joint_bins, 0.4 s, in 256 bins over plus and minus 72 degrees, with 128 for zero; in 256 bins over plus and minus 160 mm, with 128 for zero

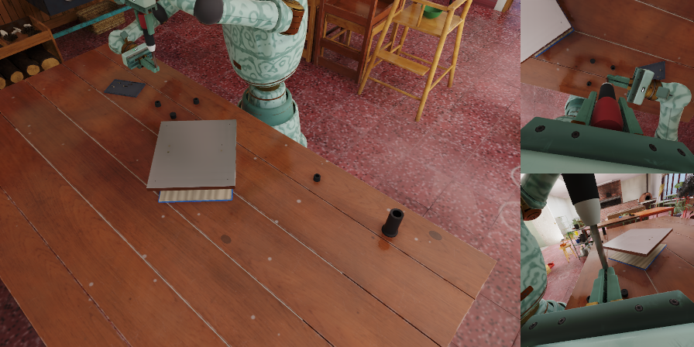R joints 62 32 -55 83 -70 80 -102, 504 -25 174, -26 95 -17, 97 26 0, 3. L joints 122 6 -84 74 -119 129 40, 503 -14 336, 0 0 -100, 25 -97 0, 37. Torso joints 245. Base. Camera 897 1237 972, -38 -55 -74, -82 57 -1

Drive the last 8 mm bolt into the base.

123 125 132 124 134 130 120 12 128 128 128 128 128 128 128 0 128 128 128 128
